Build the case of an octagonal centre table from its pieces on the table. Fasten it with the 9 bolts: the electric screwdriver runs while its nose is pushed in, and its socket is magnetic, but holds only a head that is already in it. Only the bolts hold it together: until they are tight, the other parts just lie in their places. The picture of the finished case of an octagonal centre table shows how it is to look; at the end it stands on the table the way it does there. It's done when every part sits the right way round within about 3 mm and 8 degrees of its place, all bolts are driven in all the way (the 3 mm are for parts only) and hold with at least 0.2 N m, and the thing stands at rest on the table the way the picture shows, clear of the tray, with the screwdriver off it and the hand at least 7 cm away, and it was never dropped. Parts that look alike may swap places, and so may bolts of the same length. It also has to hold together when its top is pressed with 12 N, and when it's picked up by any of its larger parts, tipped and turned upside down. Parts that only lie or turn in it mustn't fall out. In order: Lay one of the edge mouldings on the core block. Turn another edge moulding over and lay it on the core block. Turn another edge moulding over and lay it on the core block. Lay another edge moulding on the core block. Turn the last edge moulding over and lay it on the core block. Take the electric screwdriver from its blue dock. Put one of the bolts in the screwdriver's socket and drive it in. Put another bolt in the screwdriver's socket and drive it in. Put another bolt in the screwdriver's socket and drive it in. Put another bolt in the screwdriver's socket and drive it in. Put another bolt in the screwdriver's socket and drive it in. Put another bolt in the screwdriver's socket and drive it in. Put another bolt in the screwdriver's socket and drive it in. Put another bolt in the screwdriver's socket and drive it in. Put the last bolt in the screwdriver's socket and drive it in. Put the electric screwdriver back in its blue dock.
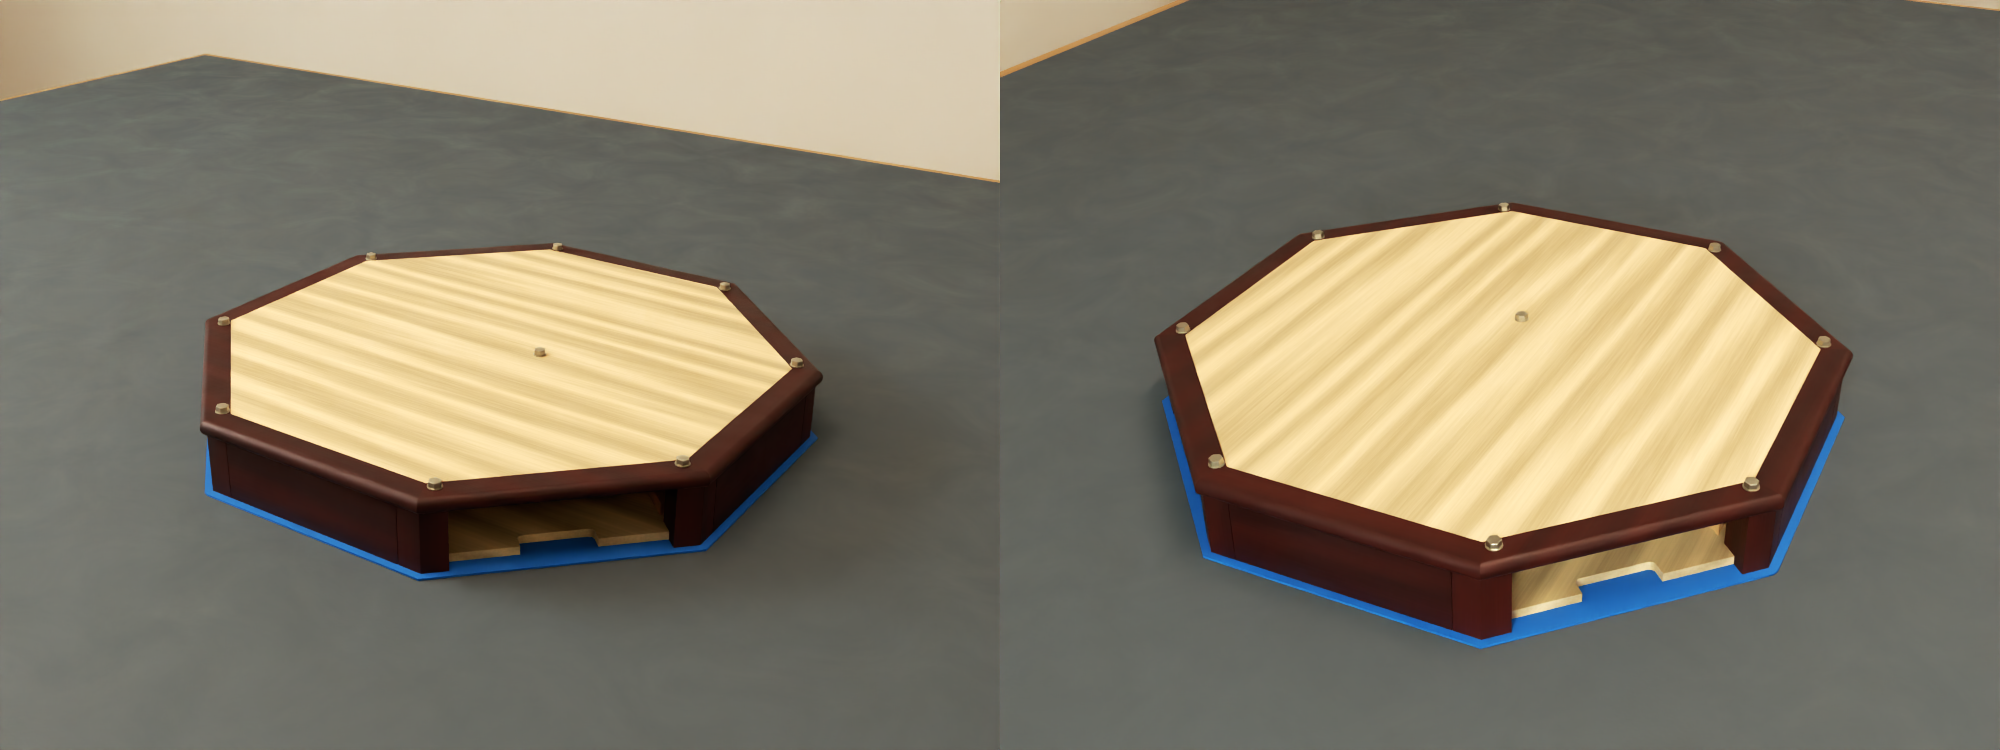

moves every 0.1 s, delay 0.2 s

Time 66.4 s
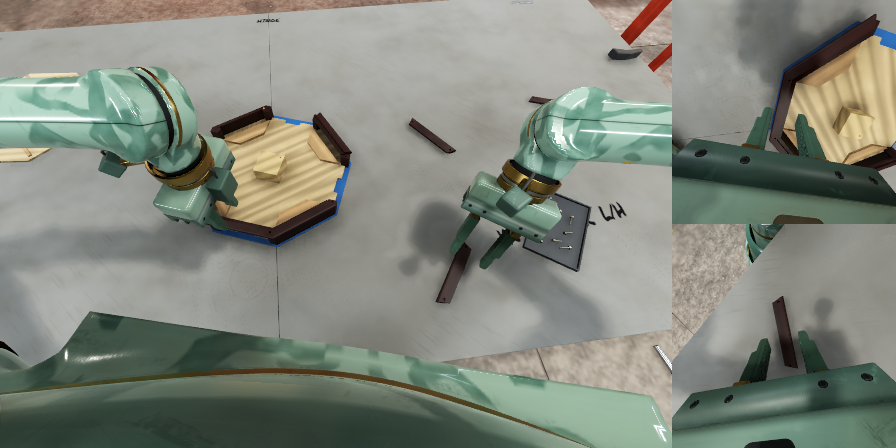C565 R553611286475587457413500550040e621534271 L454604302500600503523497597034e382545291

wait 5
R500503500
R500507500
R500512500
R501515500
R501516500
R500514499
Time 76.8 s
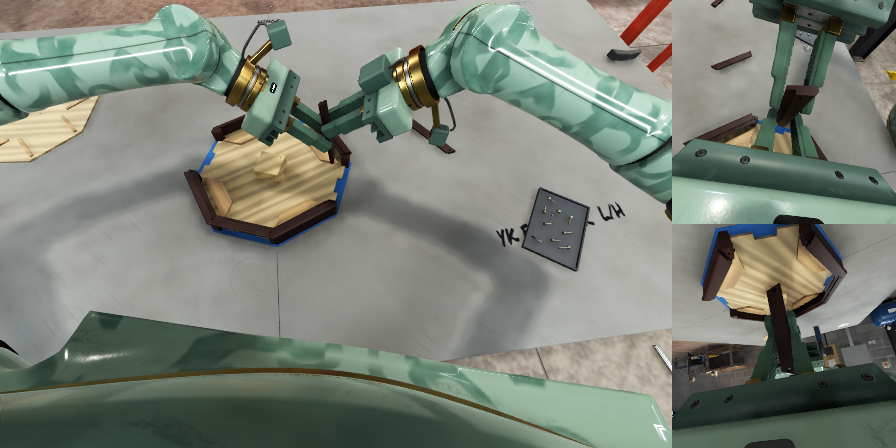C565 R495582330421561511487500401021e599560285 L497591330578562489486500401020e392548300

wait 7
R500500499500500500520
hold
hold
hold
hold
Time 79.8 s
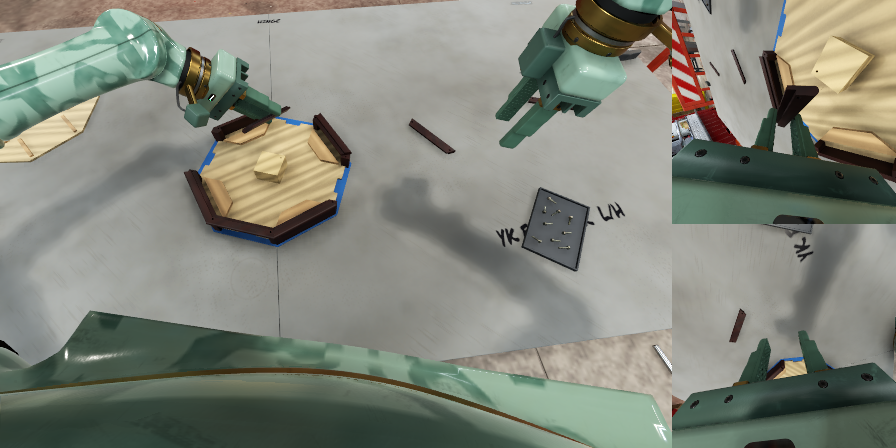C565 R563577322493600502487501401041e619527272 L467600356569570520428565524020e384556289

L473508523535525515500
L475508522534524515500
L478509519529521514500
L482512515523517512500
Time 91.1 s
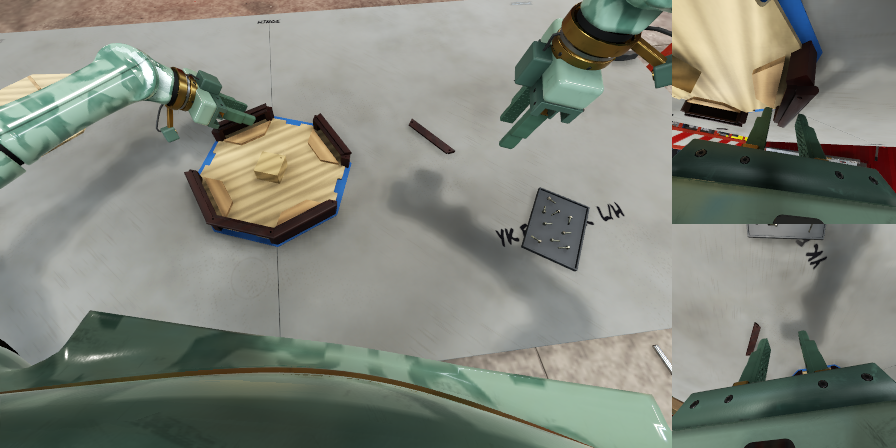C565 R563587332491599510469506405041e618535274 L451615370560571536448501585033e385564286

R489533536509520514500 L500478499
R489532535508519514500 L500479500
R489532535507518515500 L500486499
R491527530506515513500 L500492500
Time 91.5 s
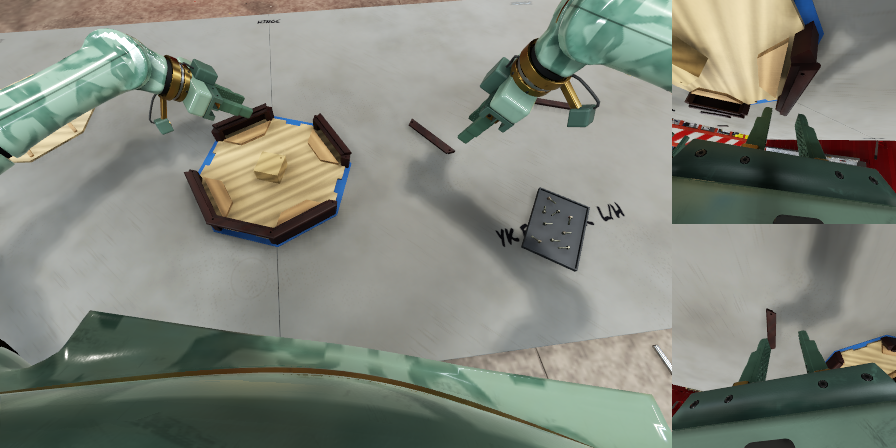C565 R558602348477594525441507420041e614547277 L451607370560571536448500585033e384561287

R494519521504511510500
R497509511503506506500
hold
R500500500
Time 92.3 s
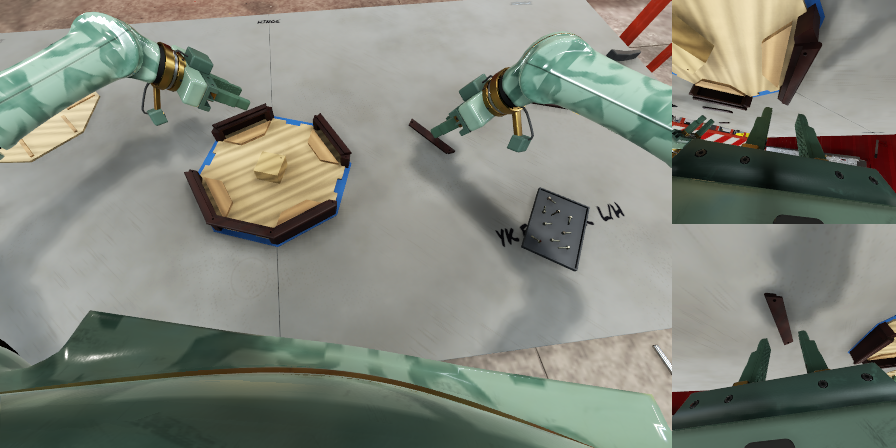C565 R554612359467587537425500433041e611555277 L451604370560571536448501585033e383560287

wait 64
R500502500
R500506500
R499511499
R500515499
R500516500500501500500
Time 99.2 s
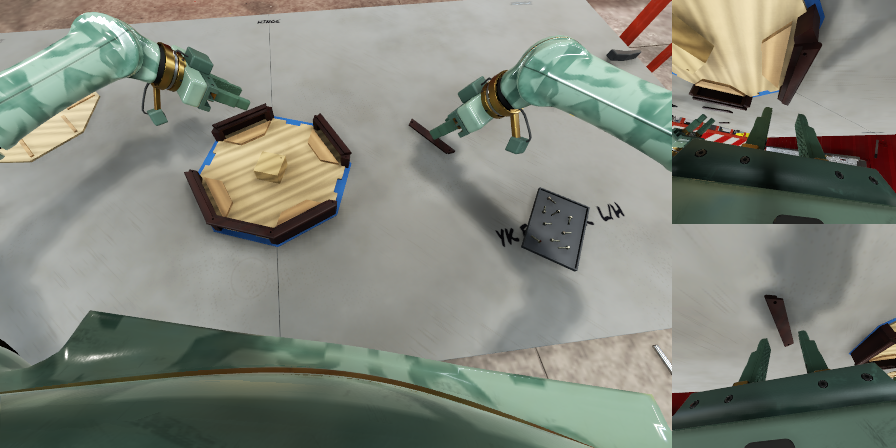C565 R554615359467587537426500433041e610557277 L451604370560571536448501585033e383560287

R500514500
R500511499
R500507500
R500504500
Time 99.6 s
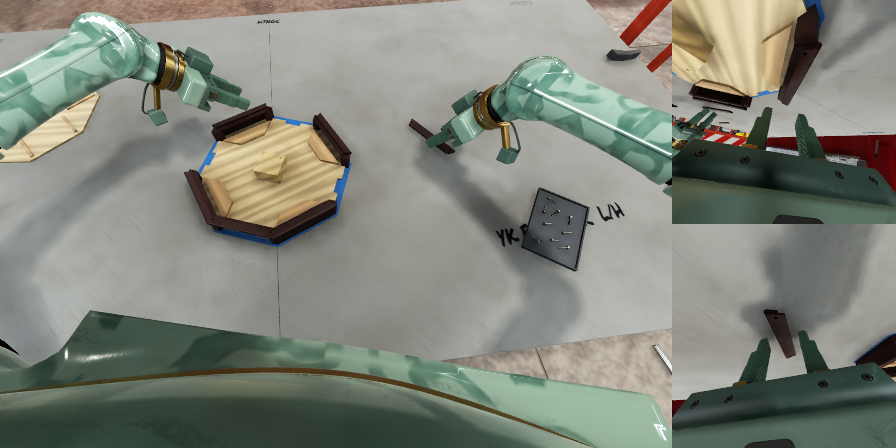C565 R554621359467587537425500434041e609559277 L451604370560571536448501585033e383560287

R500503499
hold
hold
hold
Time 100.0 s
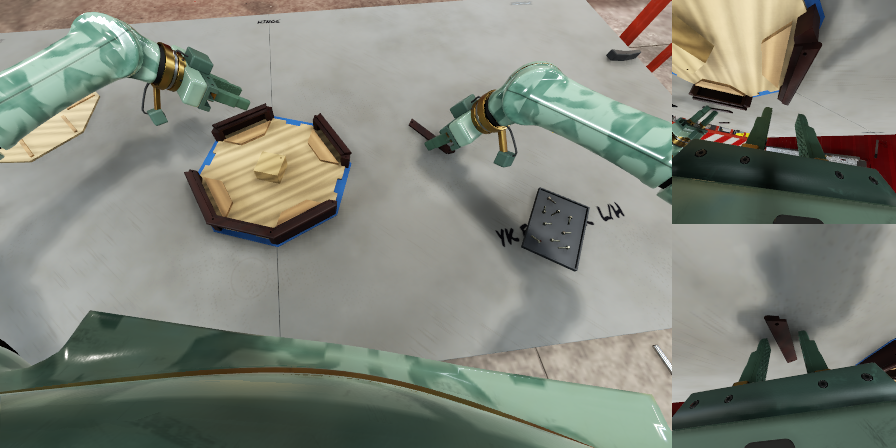C565 R554623360467587538425500434041e609560277 L451604370560571536448501585033e383560287

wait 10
R500500499500500500484
hold
hold
hold
R500500500500500500496
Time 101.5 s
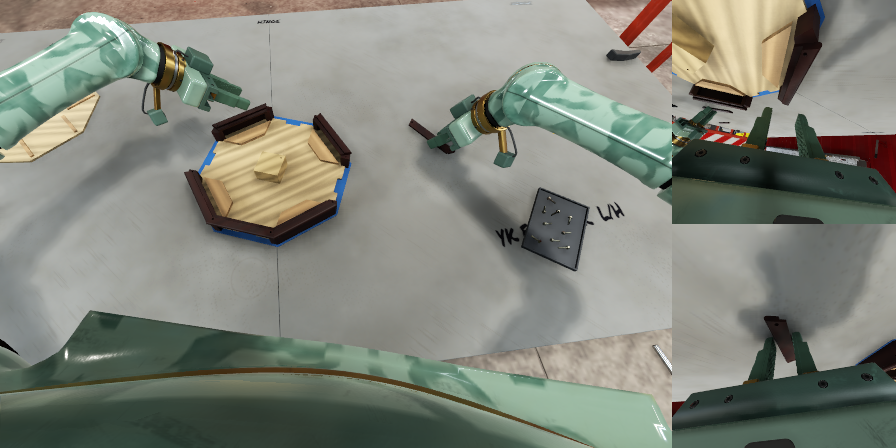C565 R554622360467587538425500434025e609560277 L451604370560571536448501585033e383560287

hold
R500500500500500500497
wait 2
R500499500
R500497499
R500492499
R499485499499501502500
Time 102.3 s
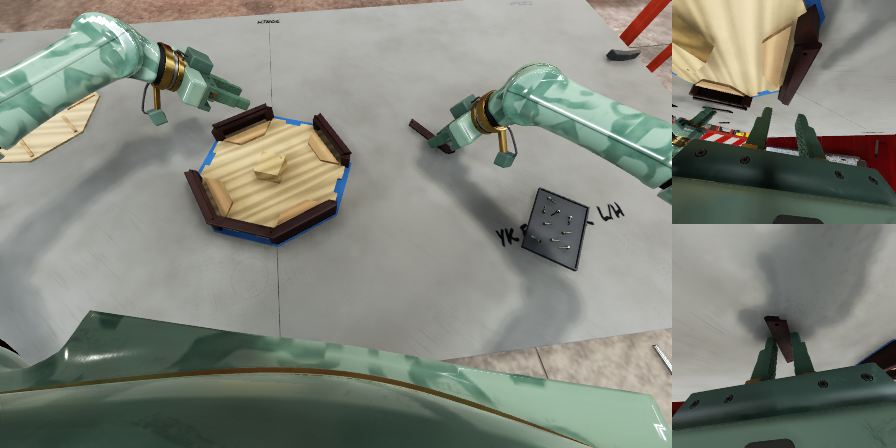C565 R554622360467587538425500434021e609560277 L451604370560571536448501585033e383560287

R496478497497505505500
R492475494494511510500
R485477489489519517500
R479480485485525522500
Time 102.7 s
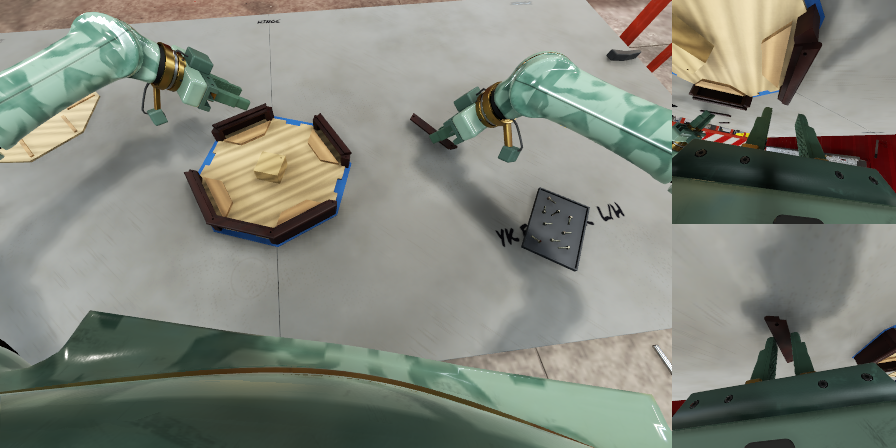C565 R553615359465586537422494438021e611557277 L451604370560571536448501585033e383560287

R478483484482527524500e508495495
R477484483480526525500 L502499497500501499506e498497501
R476484483478526525500 L508496493500504498500
R475483482476527525500 L518493485500507497500
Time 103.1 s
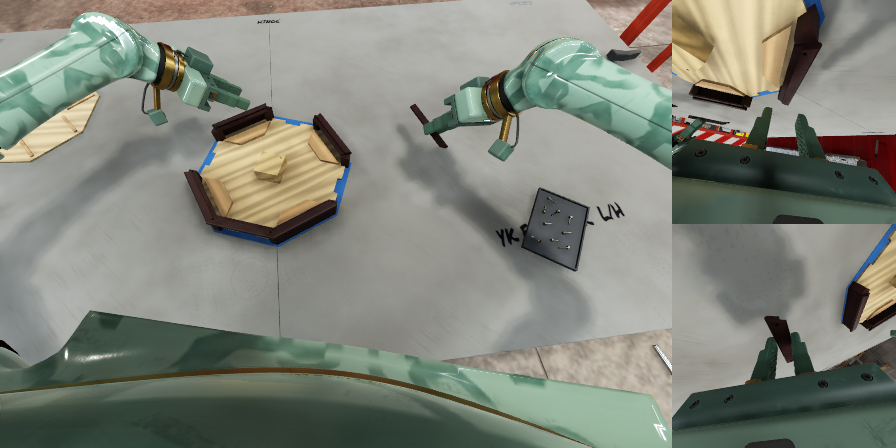C565 R546608353453581534413462469021e613555275 L451604370560571536448501585033e383560287

R475483482473526525500 L530490475501512495500
R476483482472525525500 L537487469501515493500
R478484483472523523500 L540486467501516492500
R478484483471521522500 L541487466501516491500
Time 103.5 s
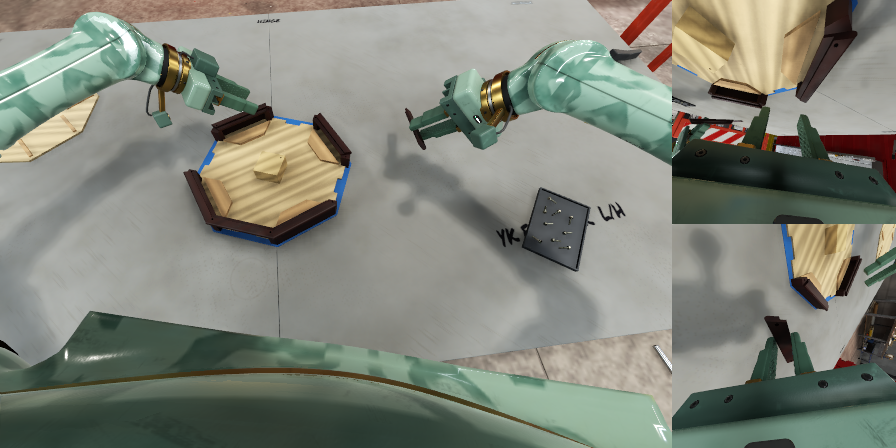C565 R535601346437572528431431521021e615555273 L458602364567568530457503590039e383559286

R477483482469519522500 L541486466502517490500
R476482481466519522500 L542485465502517489500
R477482482465518521500 L542484464502517489500
R477482483465516520500 L541484464502516489500
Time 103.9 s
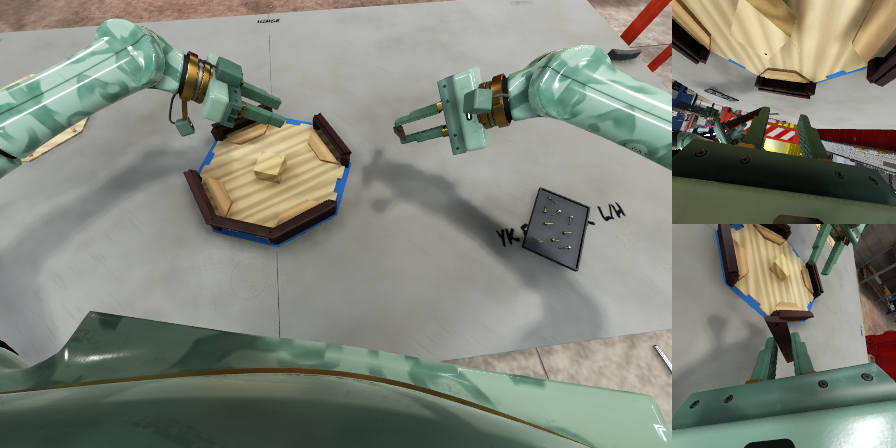C565 R524593337421558521474438574021e617555272 L478595348582557511483504599039e386564287

R479483484466514518500e499497502 L538485466502514489500
R481485486470511515500 L532487471502512490500
R486488489478507511500 L523490479502509493500
R491493493486504507500 L515494487501506495500
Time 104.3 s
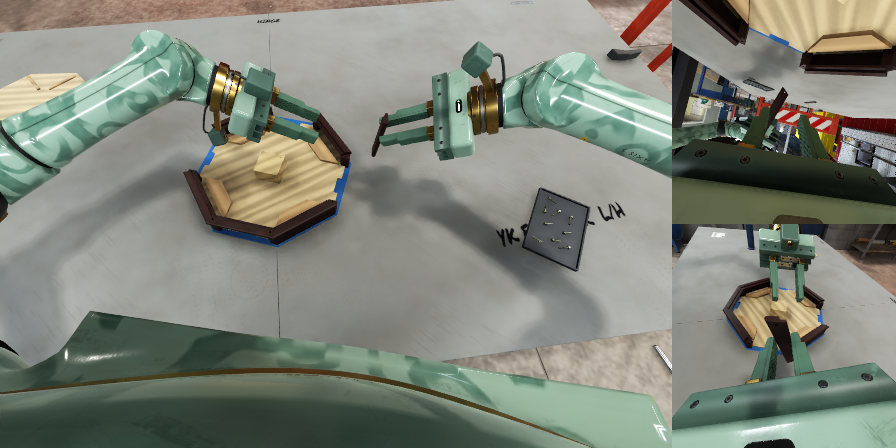C565 R515586330411543514507482598021e616554272 L495589334590543494506502600039e392570289

R496497497493502503500 L507498494
L501499498
hold
hold
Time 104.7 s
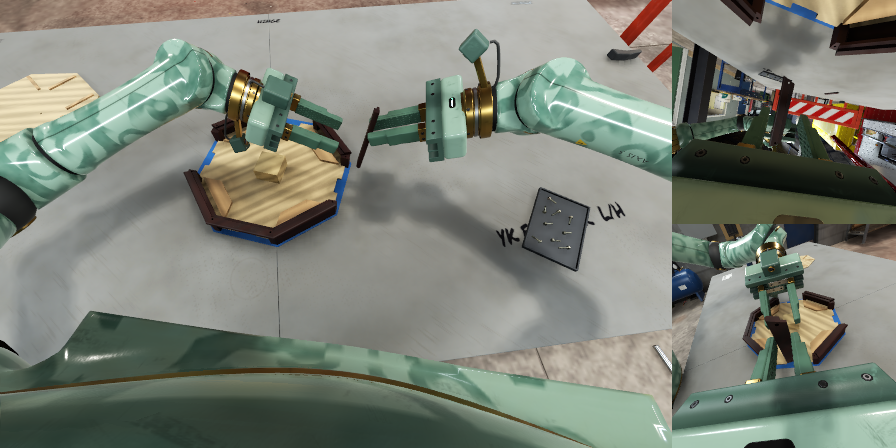C565 R511583328408538512513501599021e616554273 L500587329592538488513500599039e394572290

hold
hold
hold
R500499499
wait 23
L501500499
L505502499500501500500
L511505498
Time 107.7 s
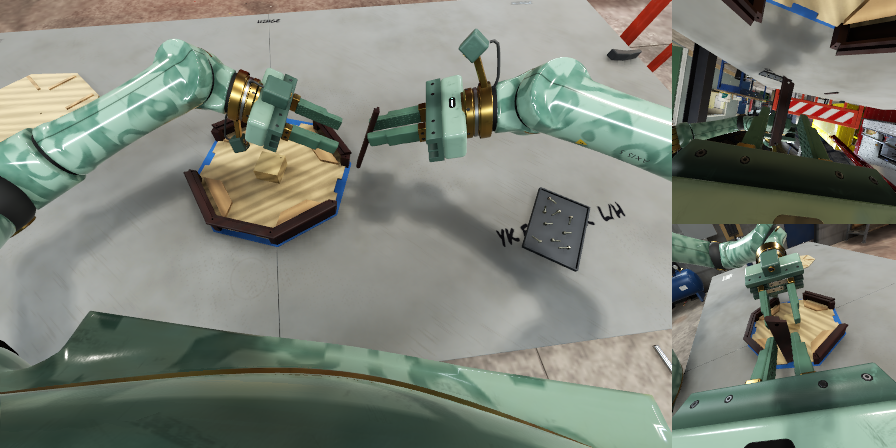C565 R511583328408538512513501599021e616554273 L500587329592538488513500599039e394572290

L517507497500501501500e511503507
L520509496500501501500
L518508497
L514506497
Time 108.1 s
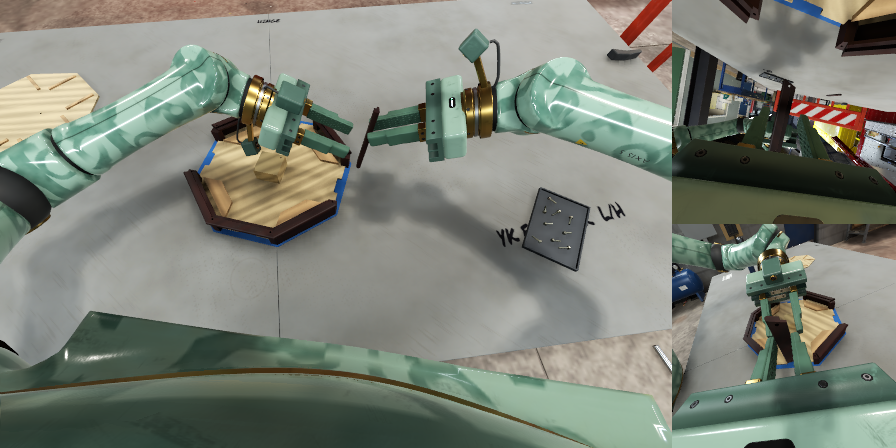C565 R511583328408538512513501599021e616554273 L507590328591538486515500599039e399574292

L510504498
L508503498500500500500
hold
hold
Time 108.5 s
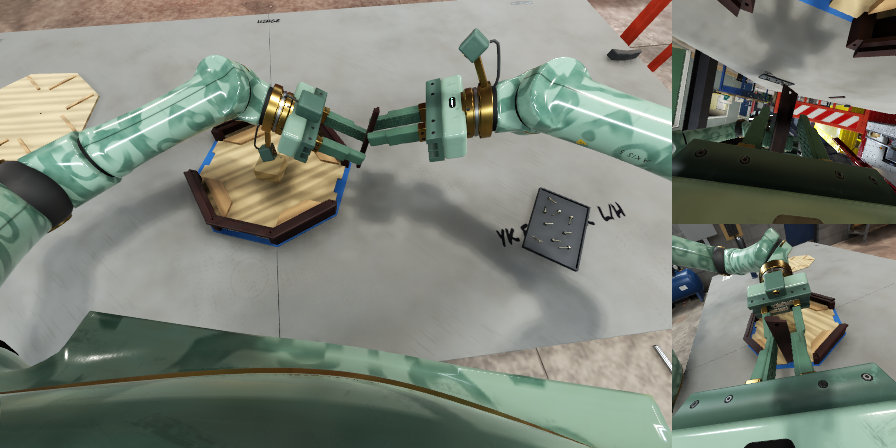C565 R511583328408538512513501599021e616554273 L512592327591538486515500599039e403576293

L500499500500500500485
hold
L501500500
hold
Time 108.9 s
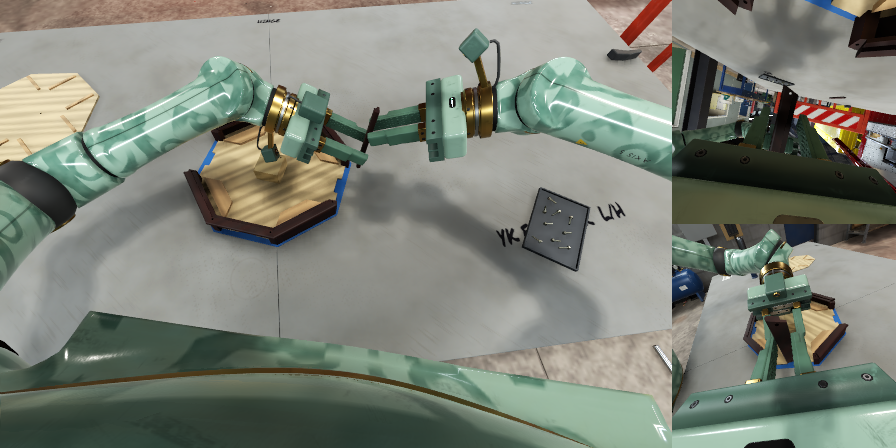C565 R511583328408538512513501599021e616554273 L512592327591538486515501599024e403576293

hold
L500499499500500500496
hold
L500499499500500500497
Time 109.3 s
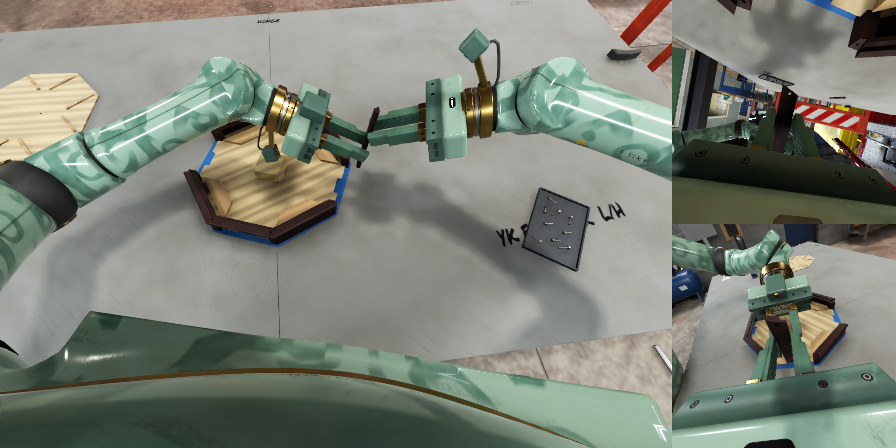C565 R511583328408538512513501599021e616554273 L512592327591538486515501599021e403576294

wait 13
R500500500500500500519
hold
hold
hold
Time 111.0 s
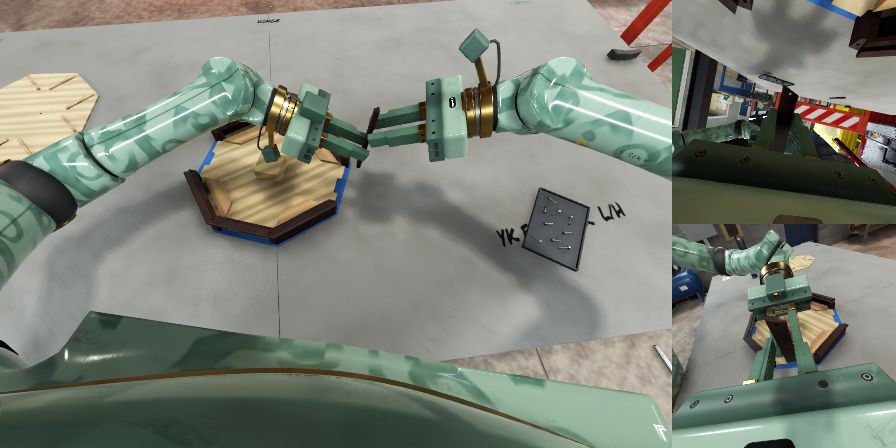C565 R511583328408538511513501599040e616554273 L513592327591538486515501599021e403576294

R500499499
R502498499 L500500500
R506497499
R515493497
R524490496501500499500 L498500501497498502500
R532489495501499497500 L495502505490495505500
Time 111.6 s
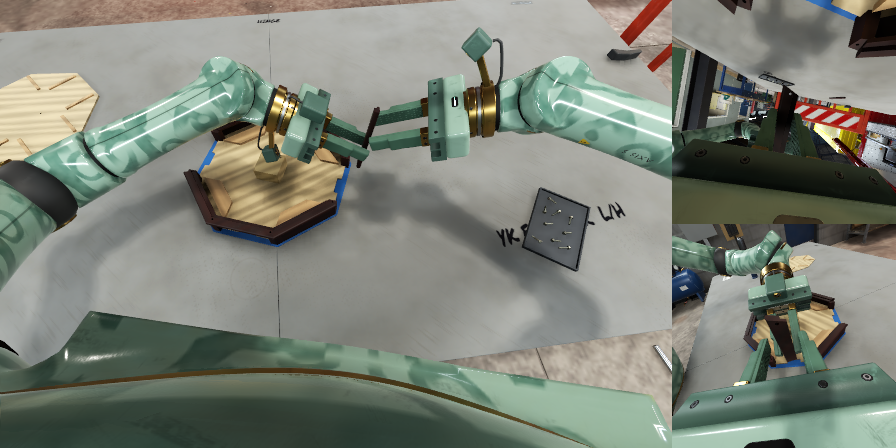C565 R513582327408538511513501599040e618553271 L513592327591538486515501599021e403576293

R535491495502498491500 L492503511481491509500
R537497495504495481500 L489506517472485514500
R538502494506493472500 L486506520467481518500
R539505494507491466500 L484507521466478519500e500469517
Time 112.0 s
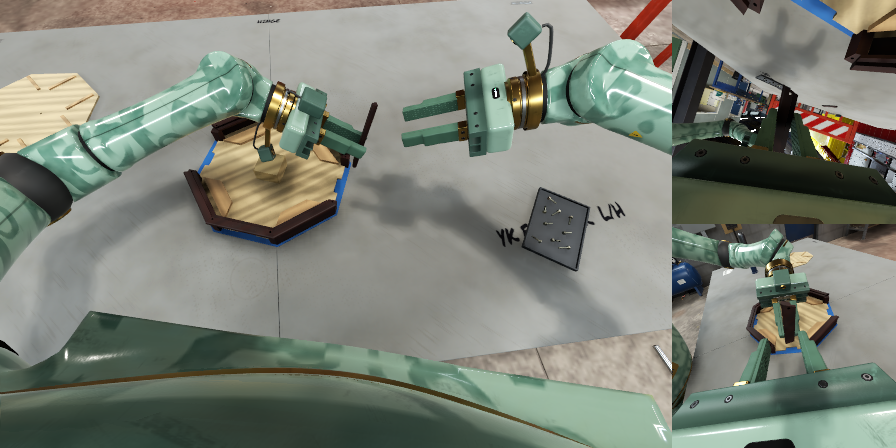C565 R527579326412546511511497599040e624546265 L510594331589544486504522597021e402571297

R541506495506489464500 L484507522467476519500
R542506495504487463500 L484507522468474518500
R543506494502486463500 L484507522469472518500
R543504494501486463500 L484506521470471518500
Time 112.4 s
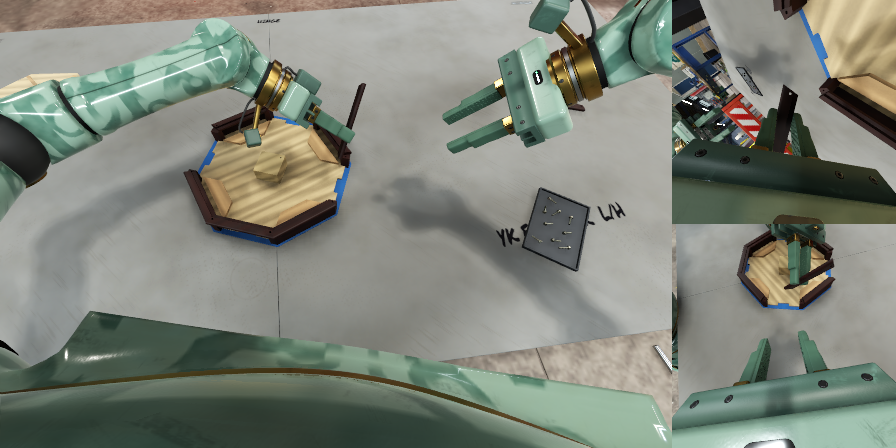C565 R544581323442581507492486599040e625533266 L504597340578561488463561570021e403559303

R540502495500486465500 L485506521471470518500
R532500496499489472500 L485506522473468518500
R522499497499493481500 L485506522475466518500
R511500498499496490500 L484506522477465518500e516475510
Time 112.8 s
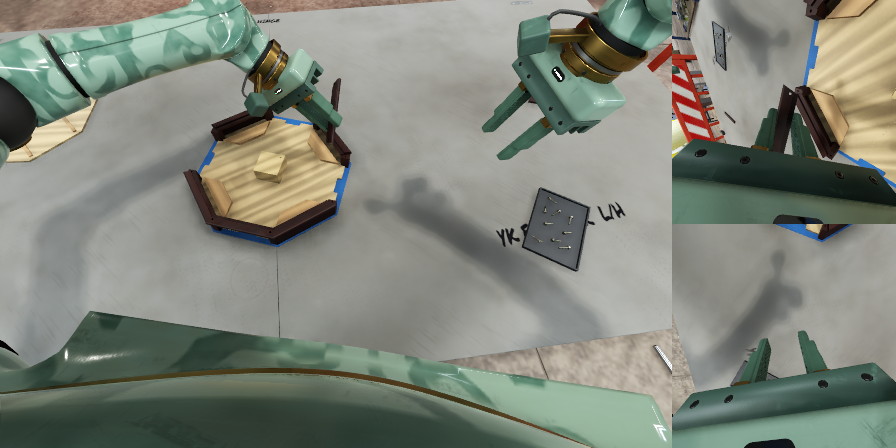C565 R562583321487599501467495594040e621523270 L497600350565575489427566515021e408549308

R504500498 L484506522478464517500
L484505522480463517500
L483506521482462517500
L483505522484461517500
